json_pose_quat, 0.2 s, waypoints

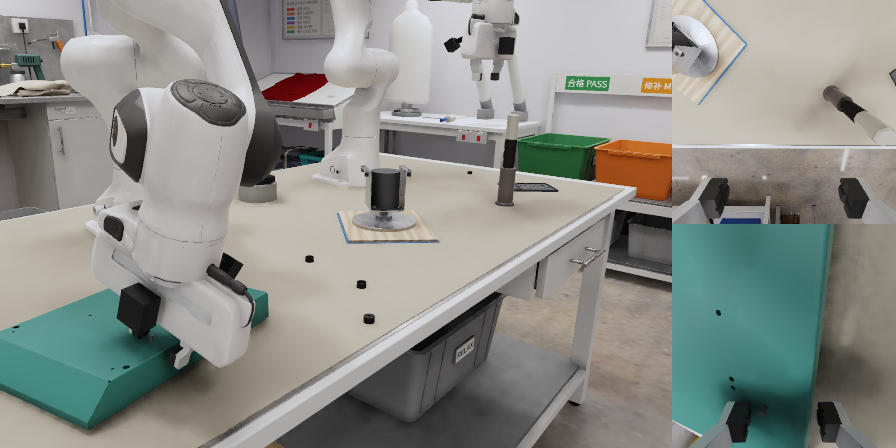R 563 -657 48, -32 -6 -95, 93 17 -32, 48. L 489 261 325, 0 0 -100, 0 100 0, 80. Camera 1067 -962 345, -61 74 -28, 77 64 2
{"right": {"position": [0.563, -0.657, 0.048], "rotation": [0.106, -0.630, -0.759, 0.126], "gripper": 0.048}, "left": {"position": [0.489, 0.261, 0.325], "rotation": [0.001, 0.001, -1.000, 0.001], "gripper": 0.080}}

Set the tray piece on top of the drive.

{"right": {"position": [0.564, -0.657, 0.062]}}
